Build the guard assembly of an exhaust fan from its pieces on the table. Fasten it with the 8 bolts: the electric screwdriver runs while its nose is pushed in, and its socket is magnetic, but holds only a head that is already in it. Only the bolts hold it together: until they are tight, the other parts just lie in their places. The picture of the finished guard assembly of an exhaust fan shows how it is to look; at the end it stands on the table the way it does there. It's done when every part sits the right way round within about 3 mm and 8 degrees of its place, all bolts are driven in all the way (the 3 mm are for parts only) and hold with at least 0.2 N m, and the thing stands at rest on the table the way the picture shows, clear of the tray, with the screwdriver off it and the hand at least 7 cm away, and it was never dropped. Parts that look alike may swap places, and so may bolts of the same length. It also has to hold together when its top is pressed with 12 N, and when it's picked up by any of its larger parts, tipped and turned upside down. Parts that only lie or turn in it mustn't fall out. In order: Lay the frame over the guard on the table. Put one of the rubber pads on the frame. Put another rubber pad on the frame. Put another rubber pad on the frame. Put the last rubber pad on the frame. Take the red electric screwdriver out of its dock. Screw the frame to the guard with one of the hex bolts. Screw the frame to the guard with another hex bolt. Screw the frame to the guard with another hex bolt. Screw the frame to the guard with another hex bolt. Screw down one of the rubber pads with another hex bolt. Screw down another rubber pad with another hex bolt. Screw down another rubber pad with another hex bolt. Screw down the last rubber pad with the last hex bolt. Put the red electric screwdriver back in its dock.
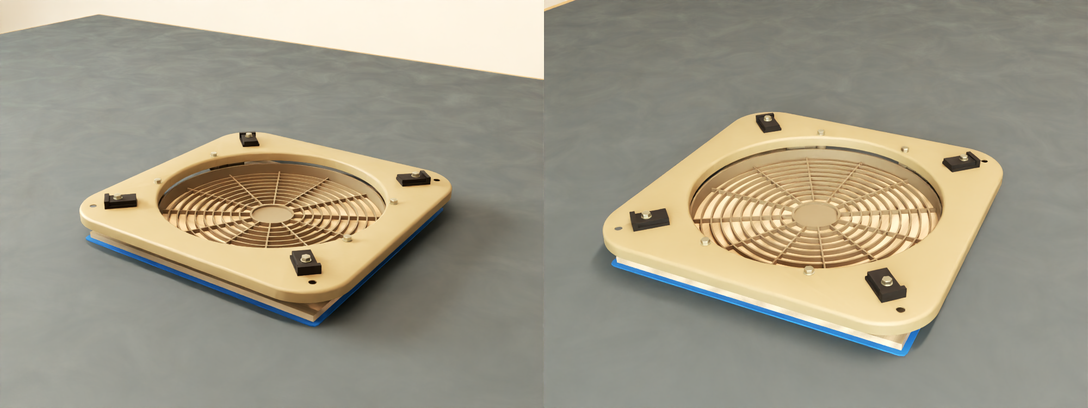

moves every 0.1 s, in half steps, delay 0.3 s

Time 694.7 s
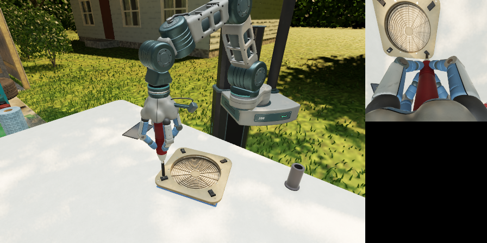C527 R481587374500600502411501455027t500479656i523500656m500525656r477500657e533493414

Ri464498476m502463476r541498470
Ri464498476m502463476r541498470
Ri464498476m502463476r541498470
Ri464498476m502463476r541498470
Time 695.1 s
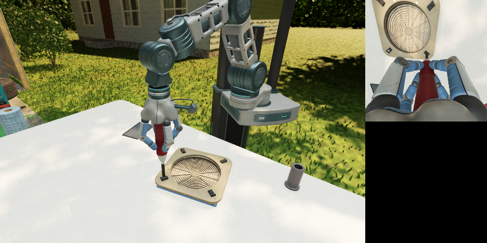C527 R481588374500600502411501455027t500479656i523500656m500525656r477500657e533494414

Ri464498476m502463476r541498470
R500498500i464498476m502463476r541498470
Ri464498476m502463477r541498470
R501498503i464498476m502463477r541498470
R501498503i464498476m502463476r541498470
R498500504i463498476m502463476r541498470
R497500501i464498476m502463476r541498470
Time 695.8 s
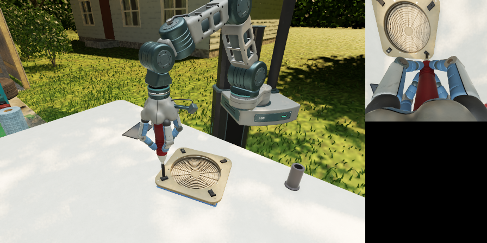C527 R481588374500600502411501455027t500479656i523500656m500525656r477500657e533494414

R496500498i464498476m502463477r541498470
R499500497i464498476m502463477r541498470
R502498496i464498476m502463476r541498470
R504498497t500521489i463498476m502463476r541498470
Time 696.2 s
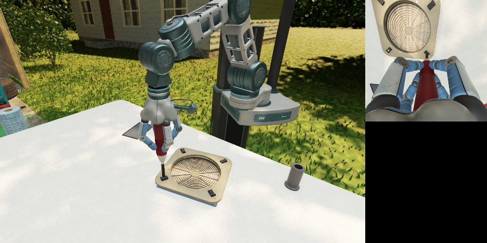C527 R481588374500600502411501455027t500479656i523500656m500525656r477500657e533494414

R505498498i463498476m502463476r541498470
R506498501i463498475m502463476r541498470
R504498505i463498475m502463476r541498470
R499498506i463498475m502463476r541498470
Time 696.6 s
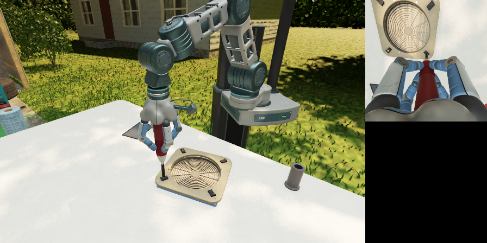C527 R481588374500600502411501455027t500480656i523500656m500525656r478500657e533494414

R496498507i463498475m502463476r541498470
R496498503i463498475m502463476r541498470
R499498497i463498475m502463476r541498470
R500498496i463498475m502463476r541498470
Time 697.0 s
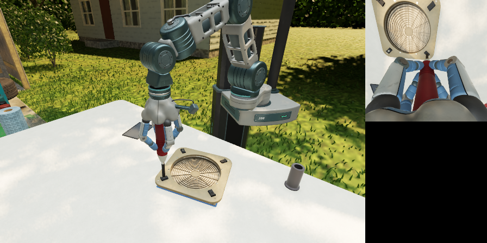C527 R481588375499600502411500455027t500479656i523500656m500525656r477500657e533493415

Ri463498475m502463476r541498470
Ri463498475m502463476r541498470
Ri463498475m502463476r541498470
Ri463498475m502463476r541498470
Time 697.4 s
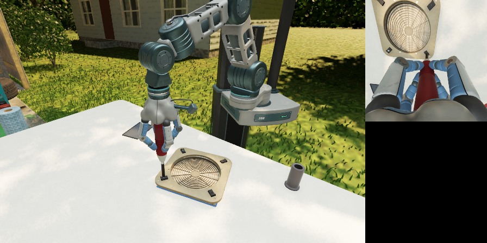C527 R481588374500600502411501455027t500479656i523500656m500525656r478500657e533494414

Ri463498475m502463476r541498470
R500500500i463498475m502463476r541498470
R500504500i463498475m502463476r541498470
R500508500i463498475m502463476r541498470
R502510501i463498475m502463476r541498470
Ri463498475m502463476r541498470
Ri463498475m502463476r541498470
R500506500i463498475m502463476r541498470
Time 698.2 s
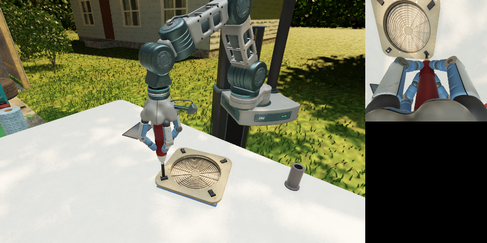C527 R481589374499600502411500455027t500479656i523500656m500525656r478500657e533494414

Ri463498475m502463476r541498470
Ri463498475m502463476r541498470
R500506500i463498475m502463476r541498470
Ri463498475m502463476r541498470
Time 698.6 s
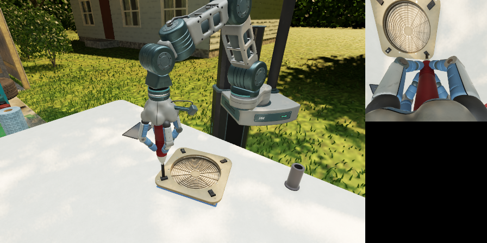C527 R481589374499600502411500455027t500479656i523500656m500525656r478500657e533494414

R500508500i463498475m502463476r541498470
Ri463498475m502463476r541498470
R502506501i463498475m502463476r541498470
Ri463498475m502463476r541498470
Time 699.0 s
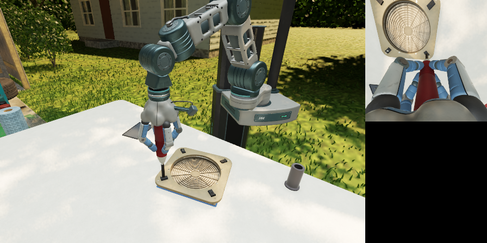C527 R481589374499600502411500455027t500479656i523500656m500525656r478500657e532494414

R500506500i463498475m502463476r541498470
R500508500i463498475m502464476r541498470
Ri463498475m502463476r541498470
Ri463498475m502463476r540498470
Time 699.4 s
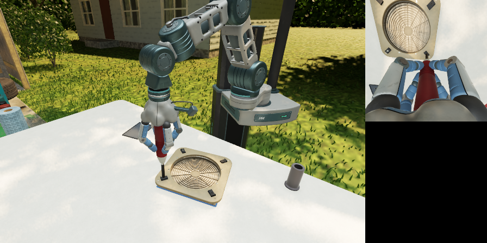C527 R481589374499600502411500455027t500479656i523500656m500525656r478500657e532494414

Ri463498475m502464476r540498470
Ri463498475m502464477r540498471
Ri463498475m502464477r540498471
R500508500i463498475m502464477r540498471
